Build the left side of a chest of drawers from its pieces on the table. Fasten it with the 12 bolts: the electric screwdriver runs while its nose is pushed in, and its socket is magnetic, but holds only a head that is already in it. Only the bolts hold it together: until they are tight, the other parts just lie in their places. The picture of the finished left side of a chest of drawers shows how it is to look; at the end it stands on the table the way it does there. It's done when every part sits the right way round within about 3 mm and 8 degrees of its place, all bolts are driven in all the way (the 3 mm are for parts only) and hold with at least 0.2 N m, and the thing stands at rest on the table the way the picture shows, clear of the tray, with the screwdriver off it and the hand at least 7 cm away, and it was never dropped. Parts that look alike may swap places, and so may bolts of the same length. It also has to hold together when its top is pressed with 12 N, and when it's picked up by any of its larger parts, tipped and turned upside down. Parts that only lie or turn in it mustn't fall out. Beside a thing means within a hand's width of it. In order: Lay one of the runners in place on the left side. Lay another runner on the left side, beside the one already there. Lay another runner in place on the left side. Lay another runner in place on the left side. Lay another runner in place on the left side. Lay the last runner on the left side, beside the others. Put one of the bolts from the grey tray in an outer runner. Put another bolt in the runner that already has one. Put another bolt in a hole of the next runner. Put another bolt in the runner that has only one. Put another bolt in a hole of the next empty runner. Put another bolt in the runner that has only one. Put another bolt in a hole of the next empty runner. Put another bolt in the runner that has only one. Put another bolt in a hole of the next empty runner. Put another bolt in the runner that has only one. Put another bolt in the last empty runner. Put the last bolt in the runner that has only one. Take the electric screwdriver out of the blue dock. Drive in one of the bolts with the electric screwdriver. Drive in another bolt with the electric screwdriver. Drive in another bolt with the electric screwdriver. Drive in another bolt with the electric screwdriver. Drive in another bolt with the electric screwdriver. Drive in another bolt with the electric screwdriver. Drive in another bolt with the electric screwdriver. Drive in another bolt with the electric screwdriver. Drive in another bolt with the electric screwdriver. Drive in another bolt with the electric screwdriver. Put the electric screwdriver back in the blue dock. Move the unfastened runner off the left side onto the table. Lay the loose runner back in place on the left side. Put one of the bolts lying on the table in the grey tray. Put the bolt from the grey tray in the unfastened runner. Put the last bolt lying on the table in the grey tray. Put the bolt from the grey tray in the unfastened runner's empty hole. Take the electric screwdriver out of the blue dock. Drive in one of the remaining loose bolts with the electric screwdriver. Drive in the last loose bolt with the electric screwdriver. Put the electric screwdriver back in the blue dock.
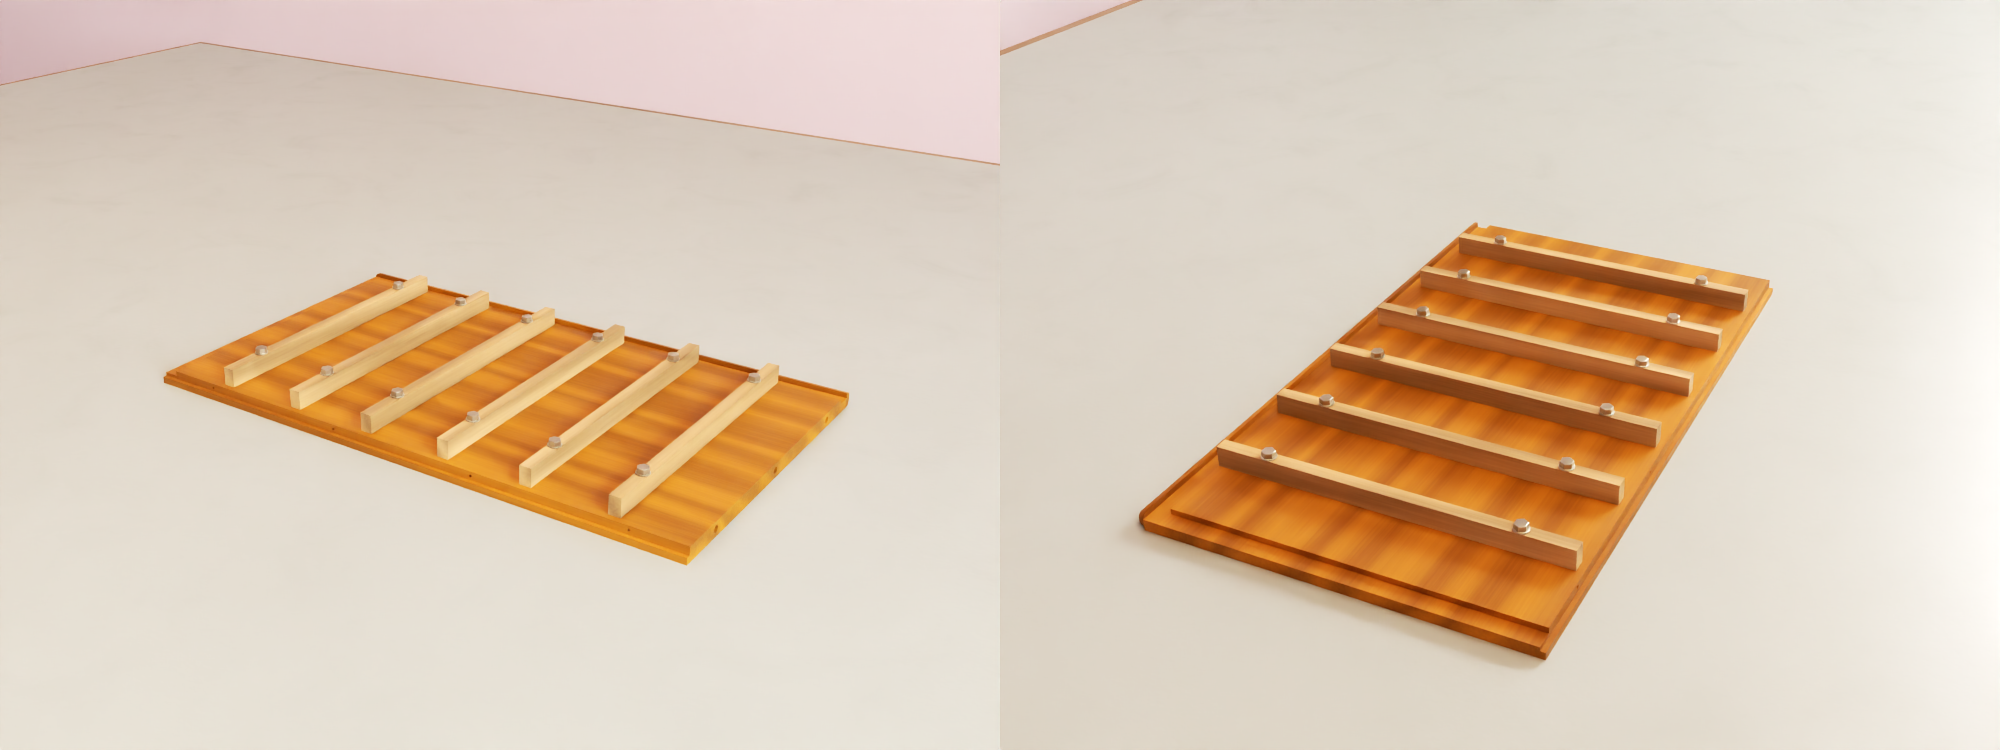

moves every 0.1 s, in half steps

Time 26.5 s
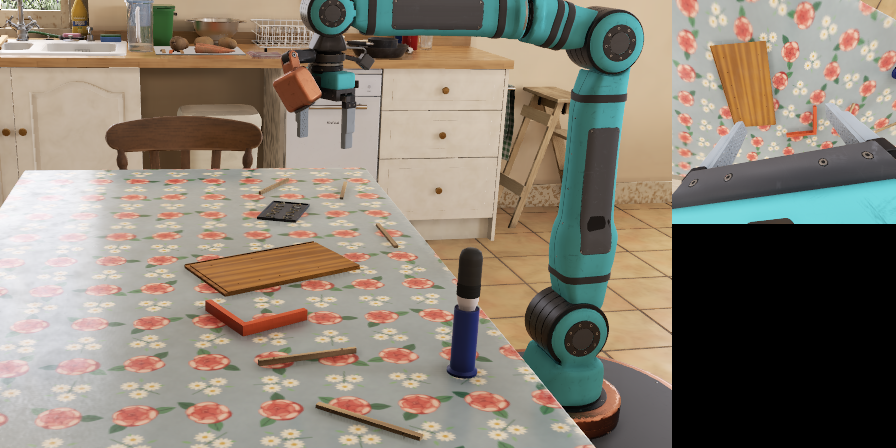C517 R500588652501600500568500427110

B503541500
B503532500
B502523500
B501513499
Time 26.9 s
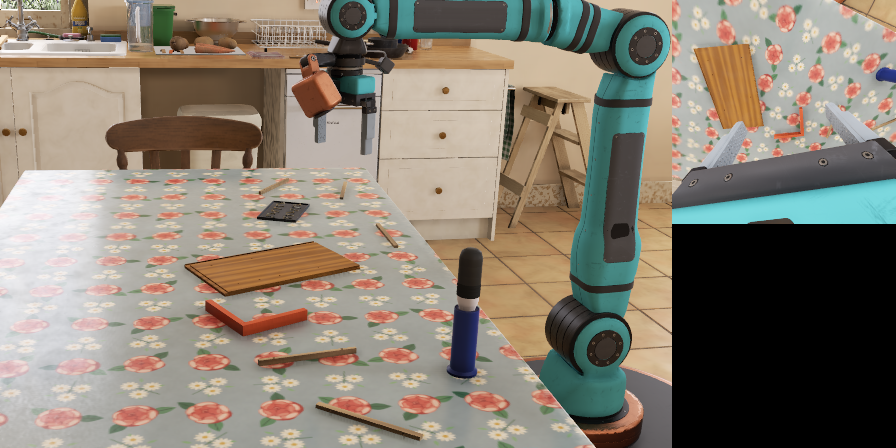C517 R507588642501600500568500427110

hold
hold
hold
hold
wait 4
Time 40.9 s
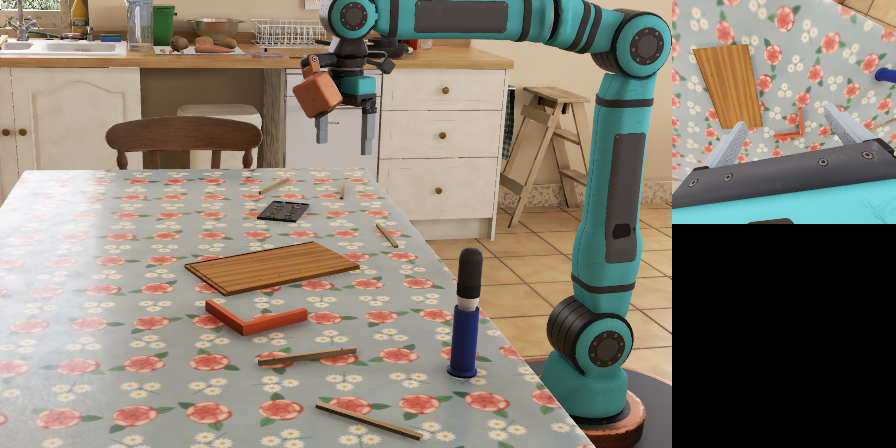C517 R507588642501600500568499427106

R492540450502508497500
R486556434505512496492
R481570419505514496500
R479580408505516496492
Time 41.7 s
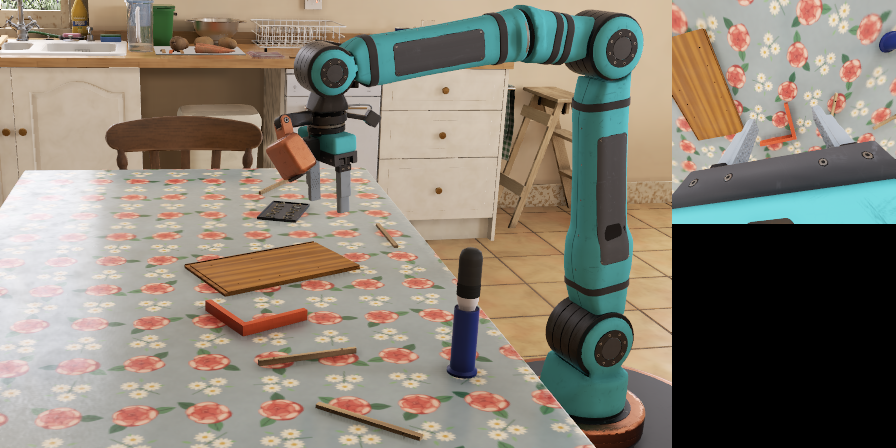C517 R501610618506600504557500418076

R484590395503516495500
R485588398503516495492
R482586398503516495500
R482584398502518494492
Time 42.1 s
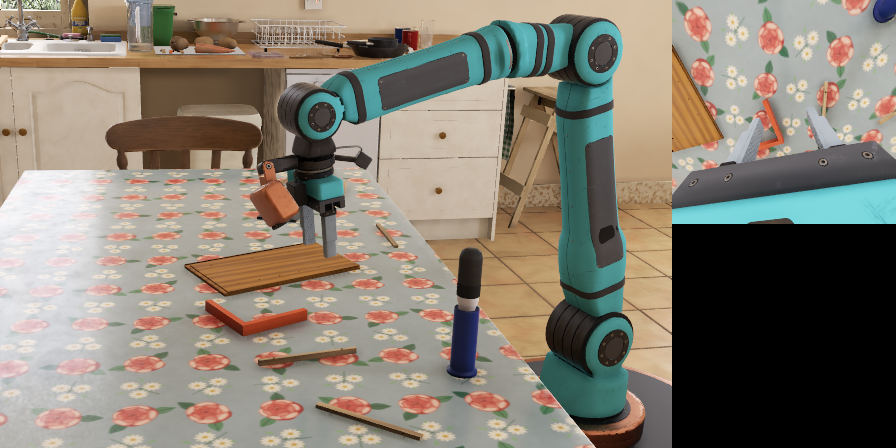C517 R498624601510599506549500413061

R483586401502518494500
R484586404502516494494
R484580411502516494500
R484572418502514494497
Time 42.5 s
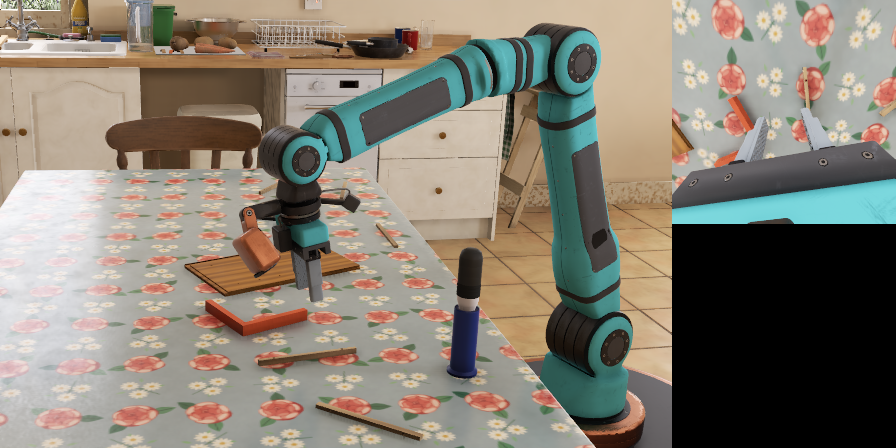C517 R495638586514599506541500409047

R487558432500512496500
R490544446500508496500
R496526466
hold
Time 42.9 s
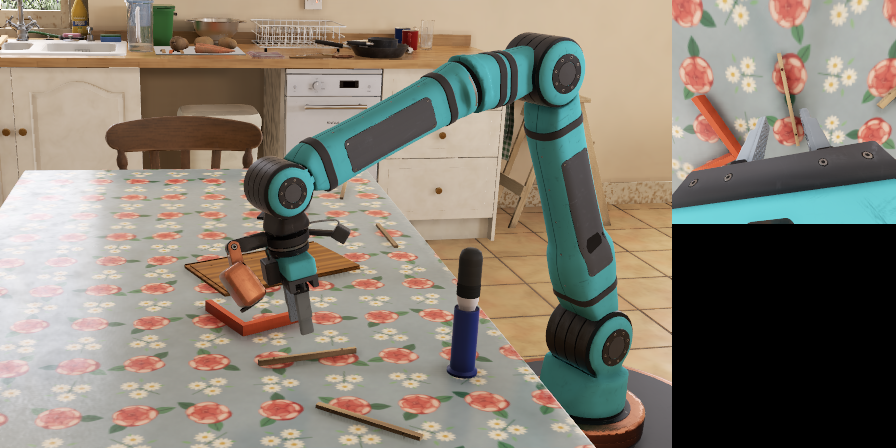C517 R492646577517598506536500407044

R502502494
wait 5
R502498501
hold
R502498501501500503494
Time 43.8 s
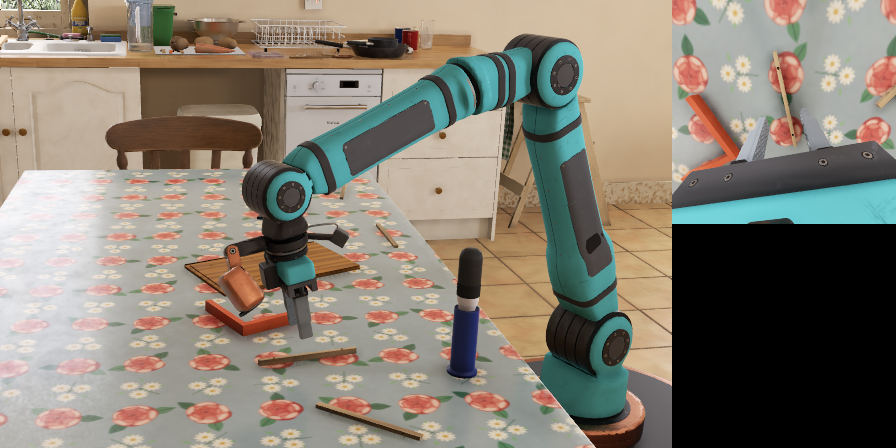C517 R492647576517598506536500407044

R504504500498500506500
R507510500495500511489
R514520500494502517500
R517526499490502522494
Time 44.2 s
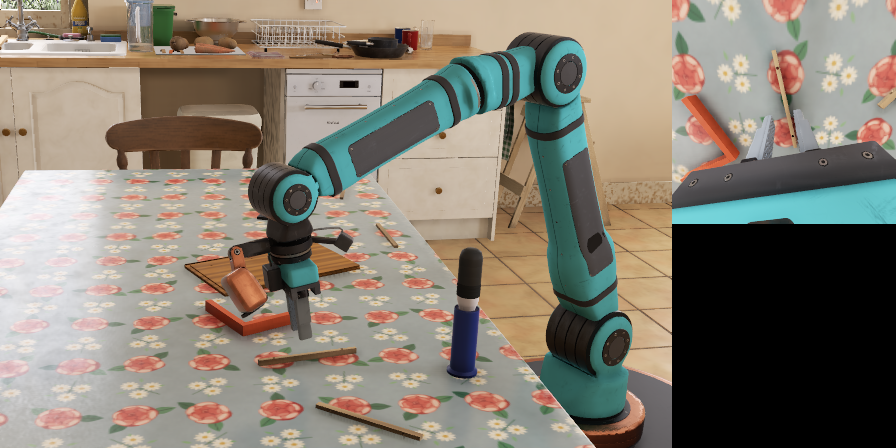C517 R493648576514599505536500407028

R519536500492502523500
R513542501491500521500
R508542503
R503538502
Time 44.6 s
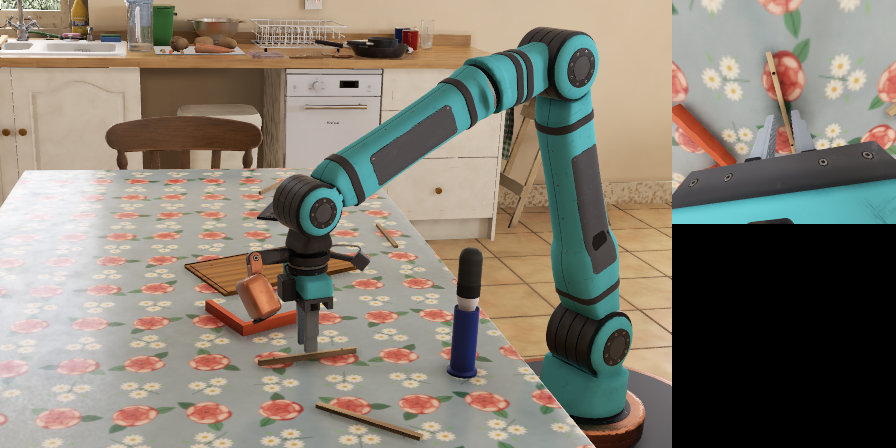C517 R495655576501600501535500406022

R503526502
hold
hold
hold
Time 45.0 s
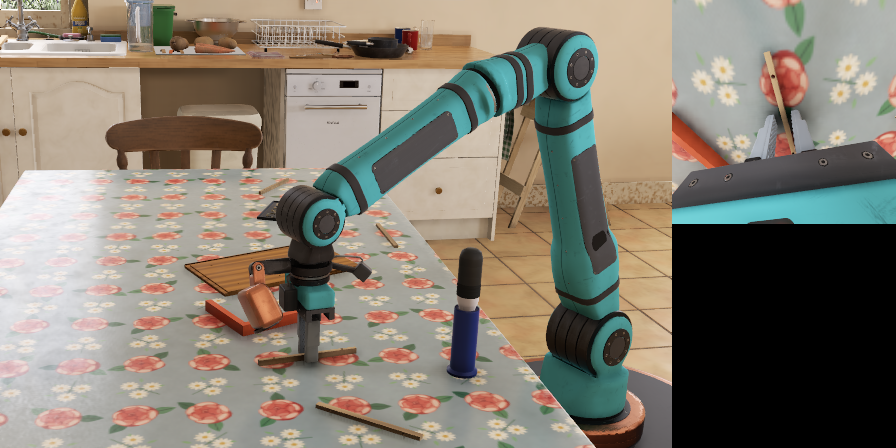C517 R495658576500600500535500406022

R502498501500500500485
hold
hold
hold
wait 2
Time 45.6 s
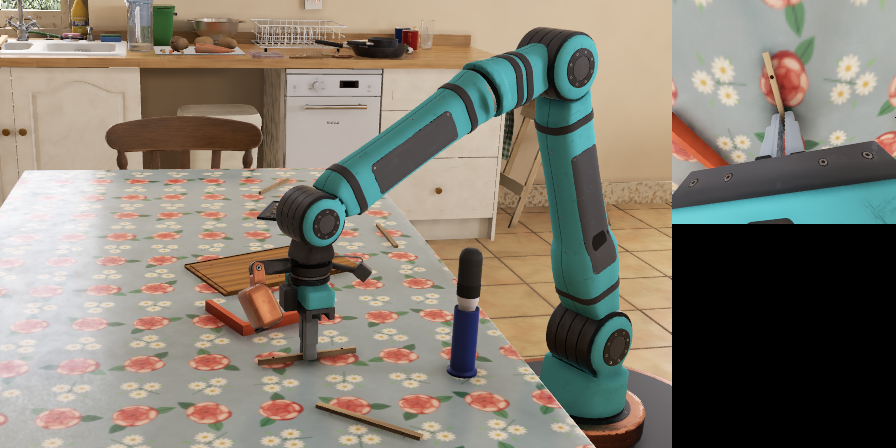C517 R495658576501600500535500406006

R501496498500500500497
hold
hold
R502498501500500500507
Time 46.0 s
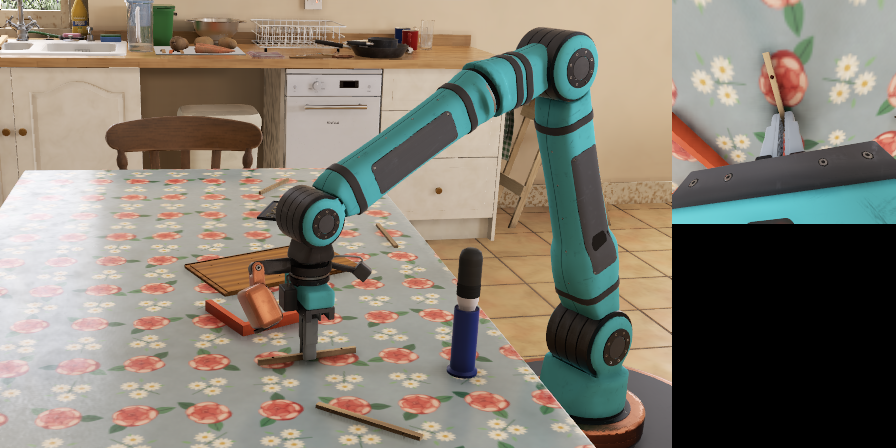C517 R495658576501600500535500406005

hold
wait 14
R502492501
R501474503
R499454509499502502500
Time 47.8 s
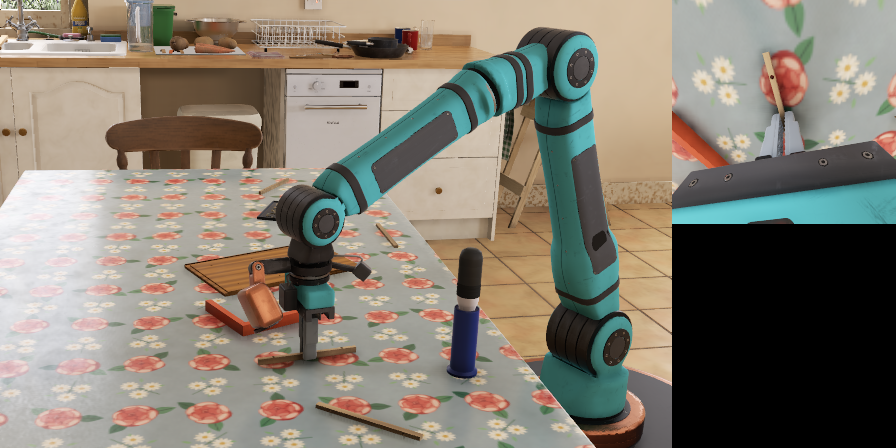C517 R495658576501600500535500406005

R495434530499510502500
R489430555500522500500
R480444587500534500500
R472464610500544500500
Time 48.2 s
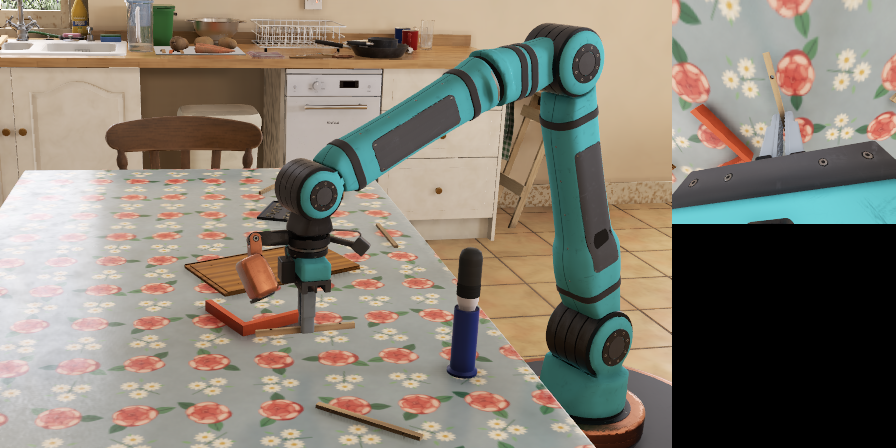C517 R494648582500600500526499404005

R469482630502550501500
R468488639502552501500
R468490641502552501500
R468492641502552501500
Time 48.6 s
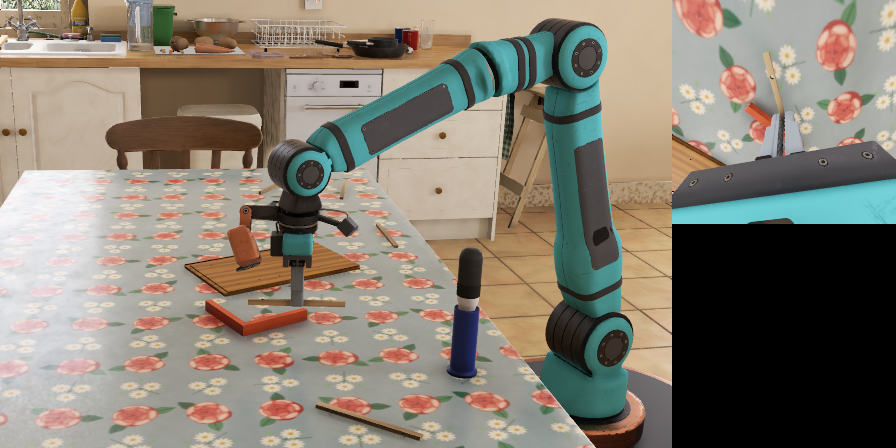C517 R489646603500600499499499400005

R468492639502552501500
R468494639502552501500
R466496642503554499500
R465496644503554499500
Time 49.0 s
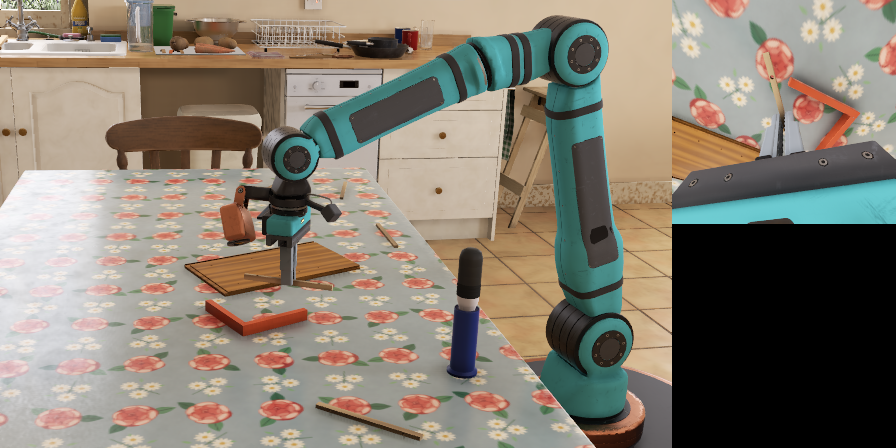C517 R484645625500600499471500404005

R465496644503554499500
R467496640502552501500
R469494640502552501500
R469494640502552501500
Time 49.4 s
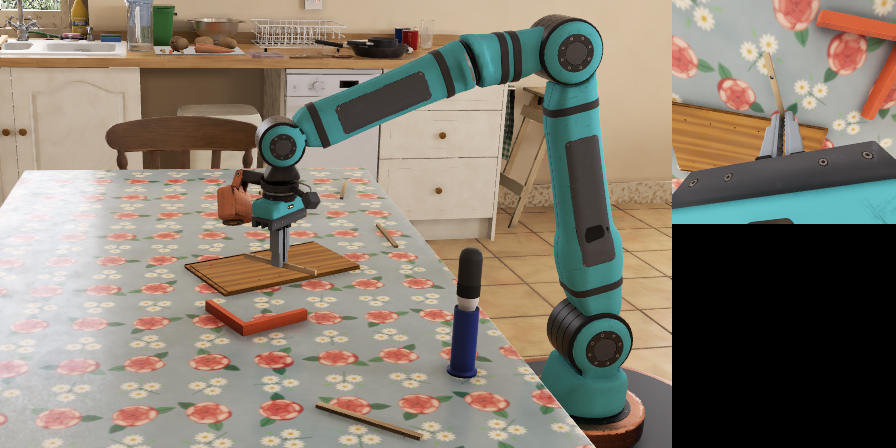C517 R479645647501600500445500417005

R469492640502552501500
R470498635502550501500
R473510623502546501500
R478526600502538501500
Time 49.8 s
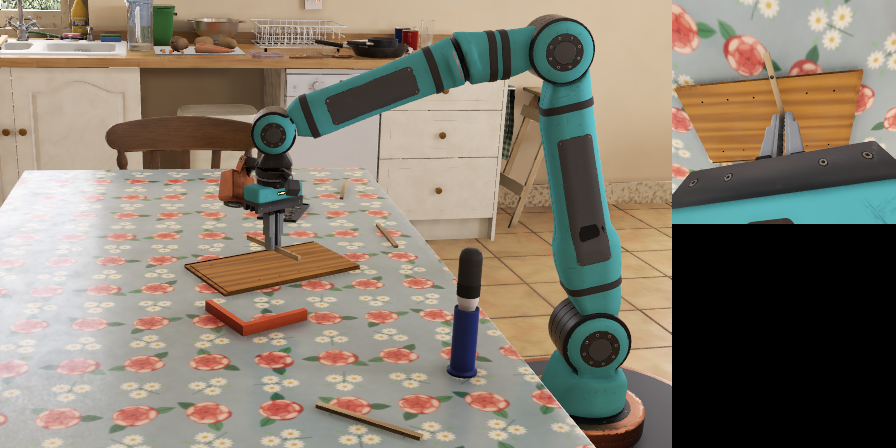C517 R474645668500600499424500435005

R486540567
R492542535502514501500
R499530513
R502516504500502500500
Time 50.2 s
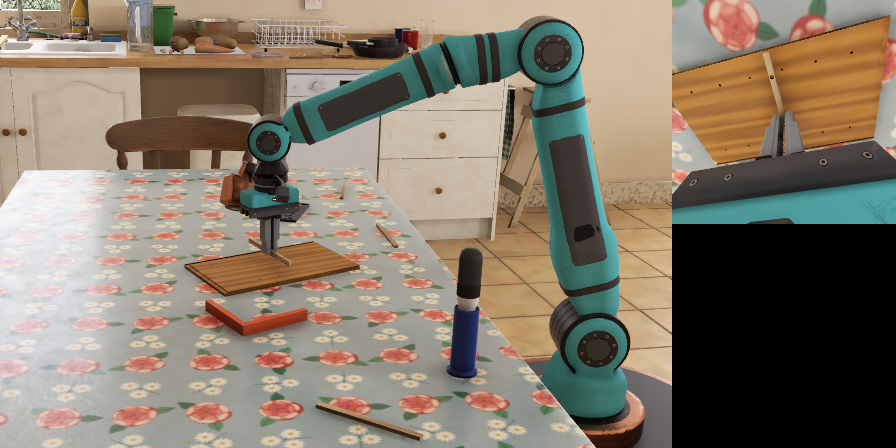C517 R472651677500600500417500444005

hold
hold
hold
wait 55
R499500497
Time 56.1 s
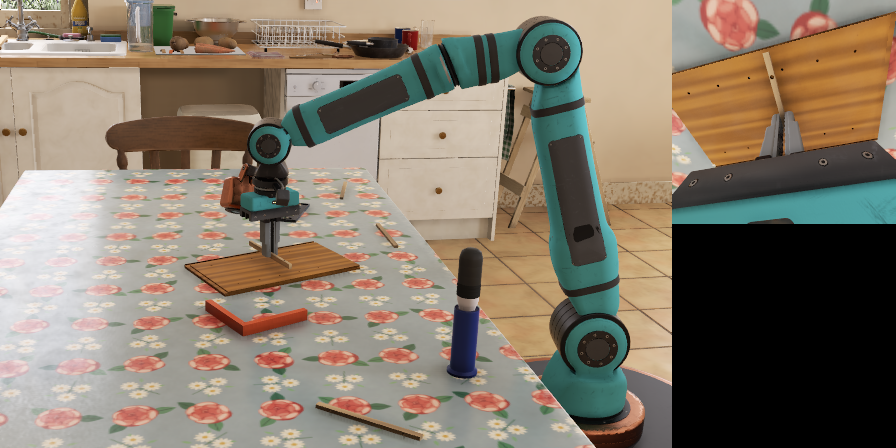C517 R472652677500600500417500444005

R492510490
R488520485
R488524485
R495520490
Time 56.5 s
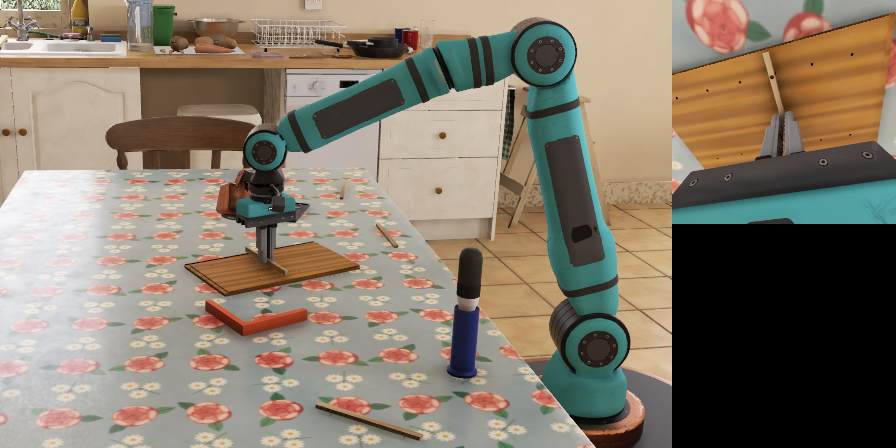C517 R471655675501600500417500444005

R499510494
R501504498
hold
hold
hold
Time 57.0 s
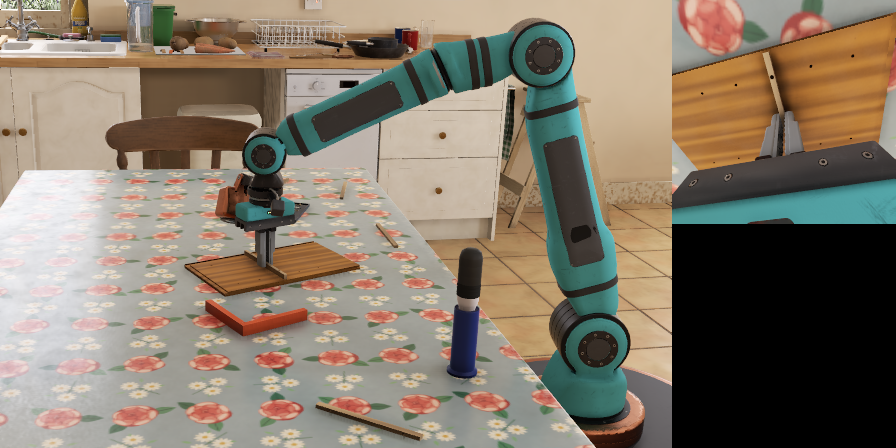C517 R470656675500600500417500444005

hold
hold
R503496499500498500500
R504498500
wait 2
R502496501
hold
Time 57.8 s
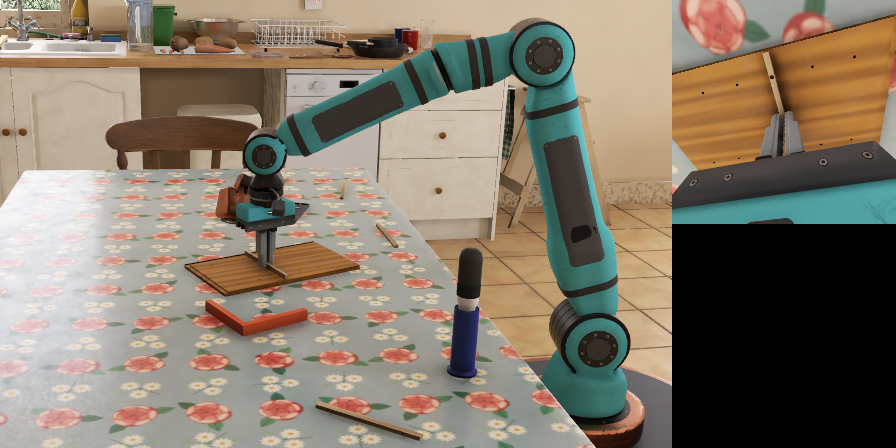C517 R470656675501600500418500443005

hold
hold
R503498499500500500514
R503498499500500500510
hold
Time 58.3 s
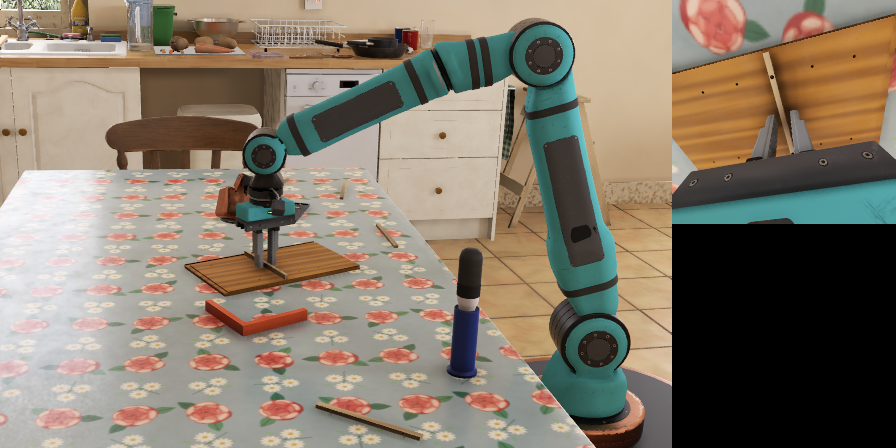C517 R470656675501600500418500443016

hold
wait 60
R503488499
R501470498
R506448487500500500504
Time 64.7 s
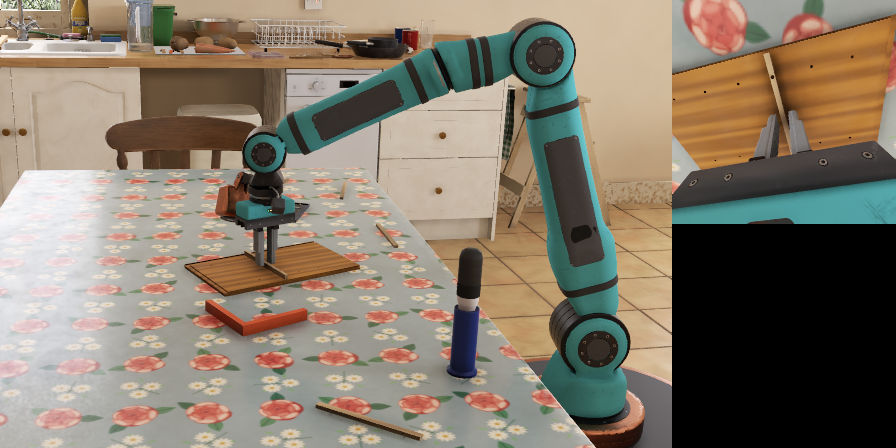C517 R470655675501600500418500443015

R514432464500496500500
R526434434498494499500
R536454397498490499500
R542478372497490498500
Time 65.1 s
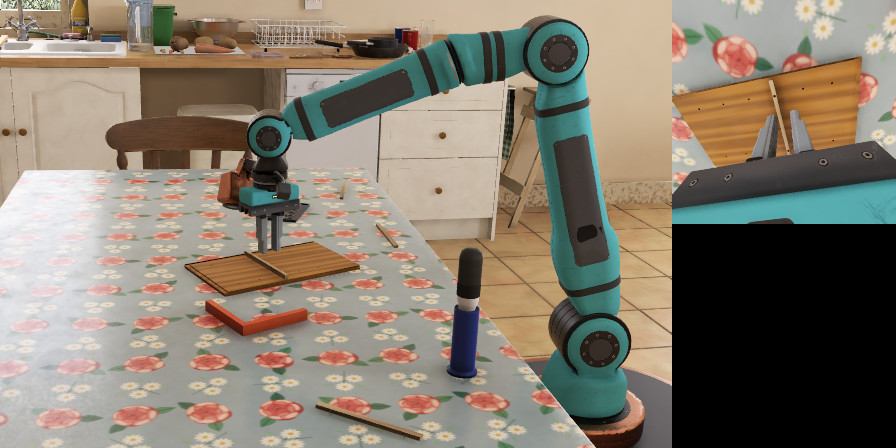C517 R474646664501600499420501441019

R546492358495488497500
R548496355495488497504
R550498352495488497500
R551500350495488497500
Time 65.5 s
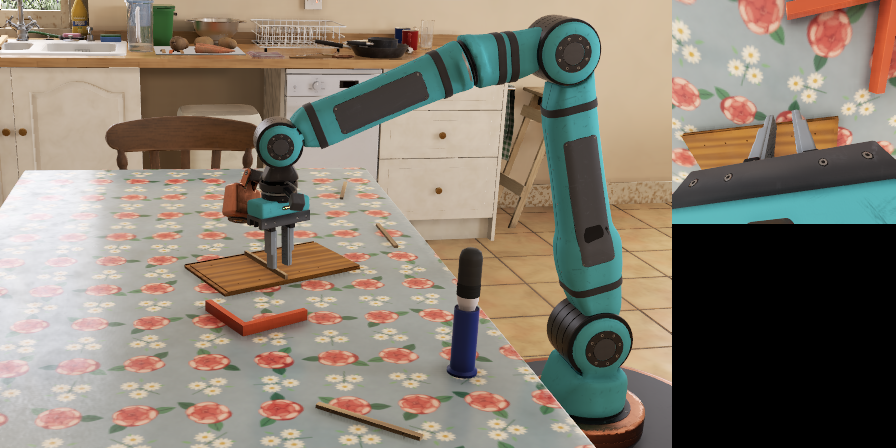C517 R480645641503600498424501436023

R551502350495486497500
R550500352495486497504
R547498357496486495500
R545498360496488495503
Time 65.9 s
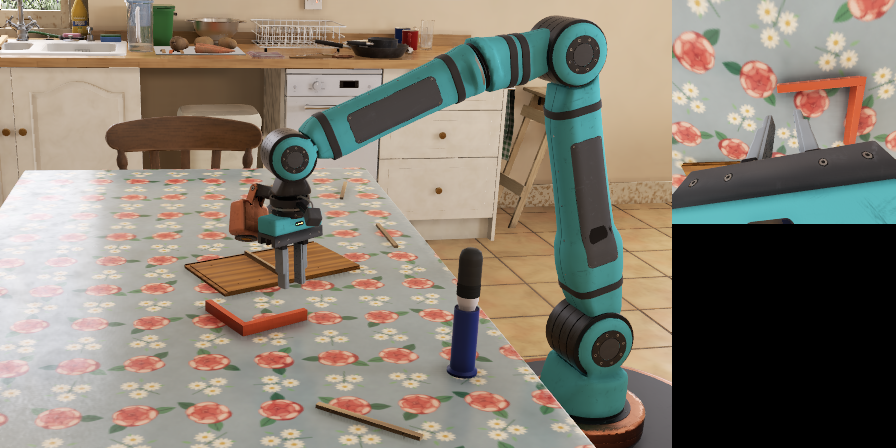C517 R487645618505600496429501430030

R545498360494488494500
R548500359493488496500
R550500356493488496500
R552498357495488497504
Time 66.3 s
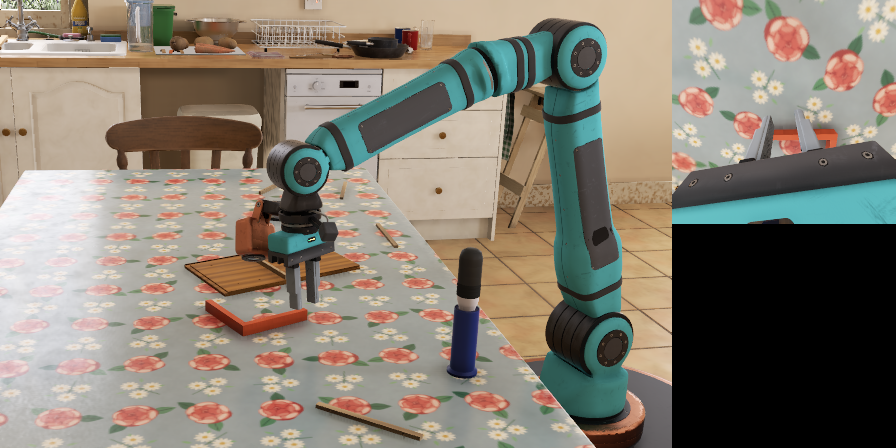C517 R493646599507600495433501426030

R553498355496488495500
R553498355496488495500
R549500353496488495500
R547500354495486497505
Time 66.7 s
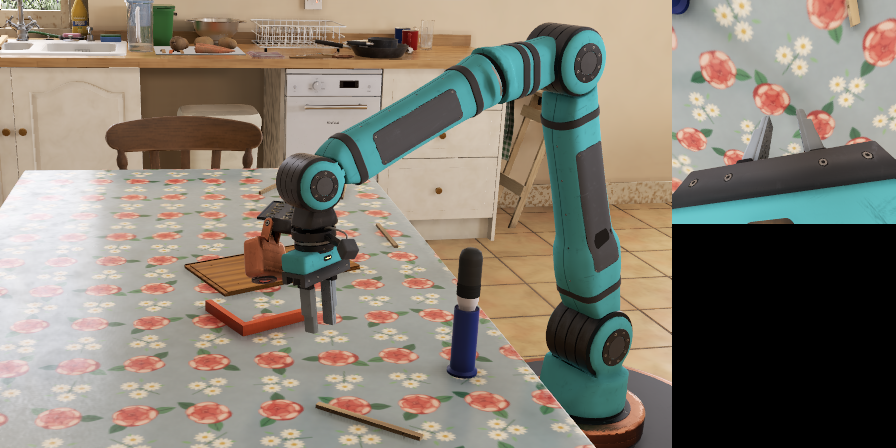C517 R500646576510599494438501422034

R545500353495488497500
R547500354495488497500
R547498357496488495500
R547500361496488495504
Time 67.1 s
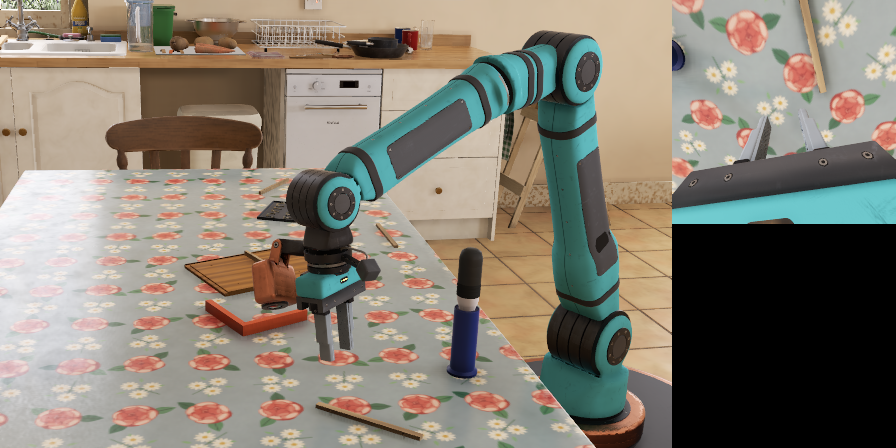C517 R507646550512599493444501417043

R542500368496488495500
R538502382496490495500
R534500403498492496500
R525500428497494498500
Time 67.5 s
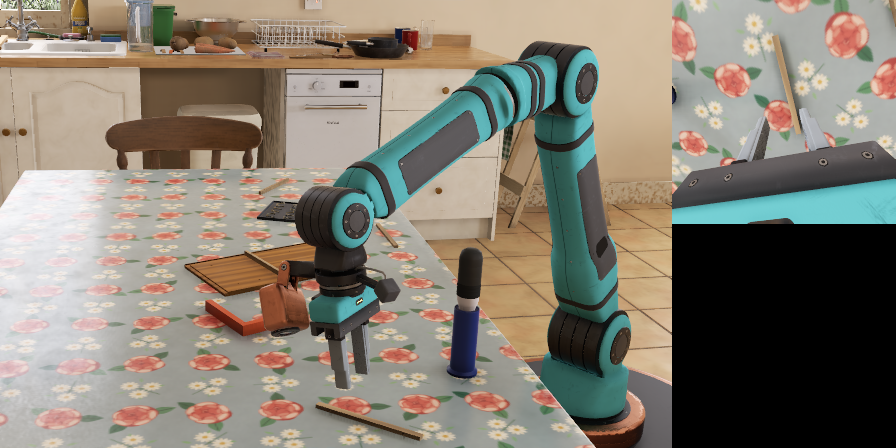C517 R513646532515599492449501414043

R514498459
R507498481498498499500
hold
hold
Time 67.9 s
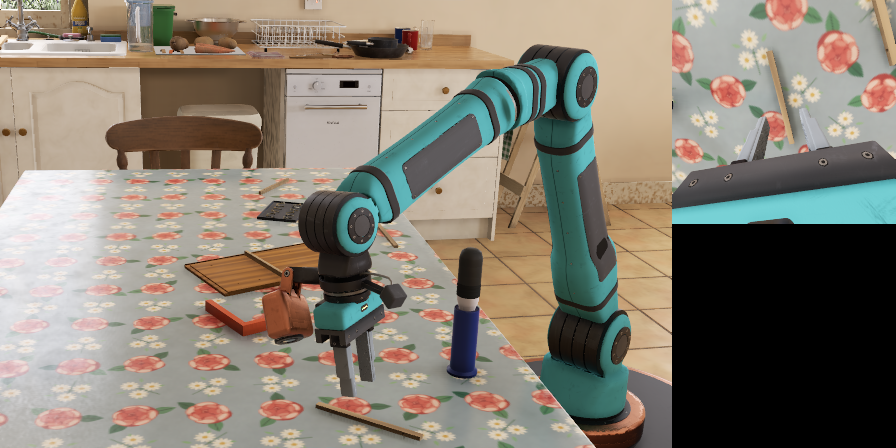C517 R514646528515598492450501413043

hold
R501498503
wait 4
R502498501500500500486
R508506503503500507500
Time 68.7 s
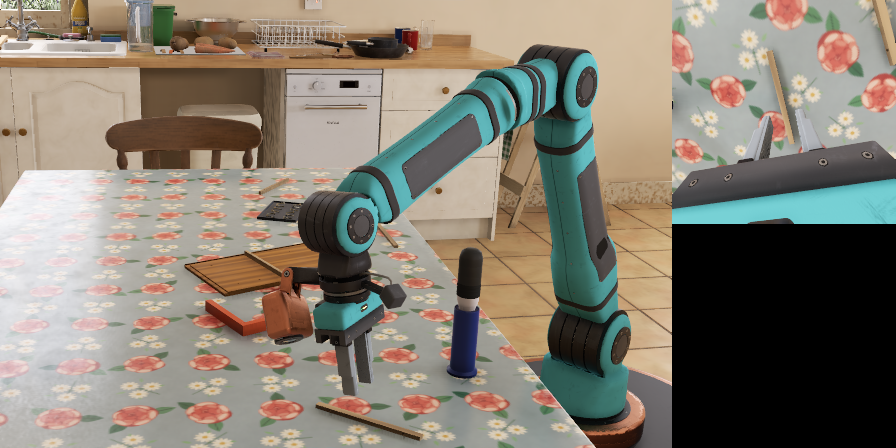C517 R514646528516598492450501414029

R516514505506500513475
R525528509510498521500
R530536510513498525492
R528544508510498521500
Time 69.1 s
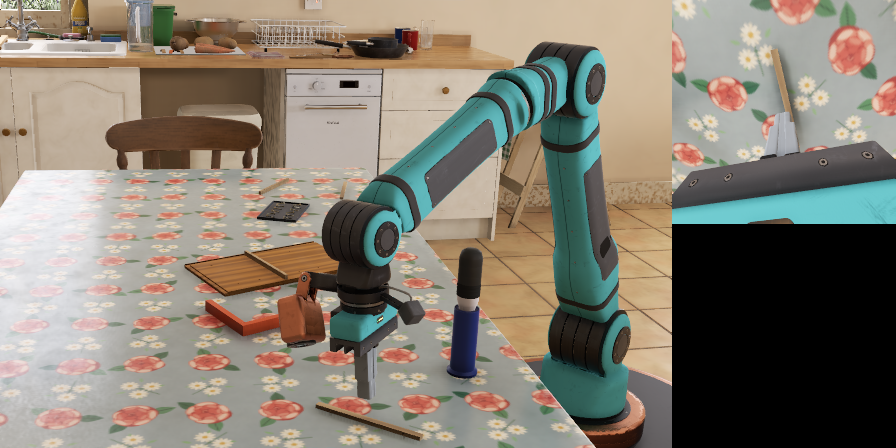C517 R518651529505600498450501413000

R519542507509500515500
R511532505
R503520502
hold
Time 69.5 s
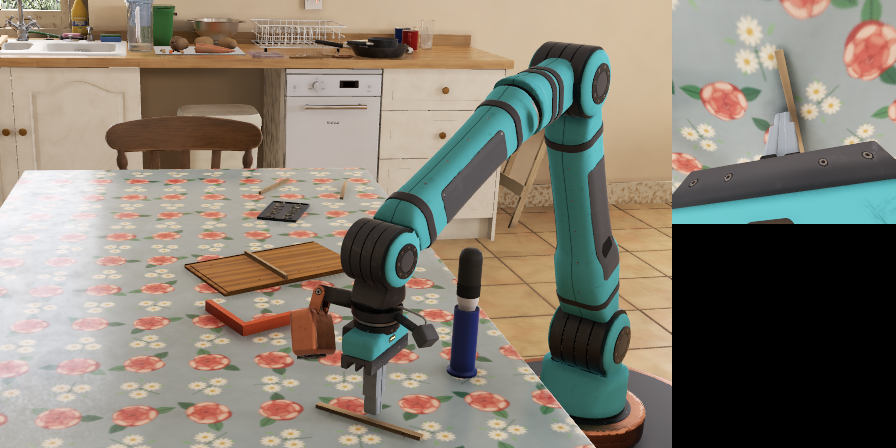C517 R519657529500600501450501413000

hold
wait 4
R501500503
R499502502
R499504502
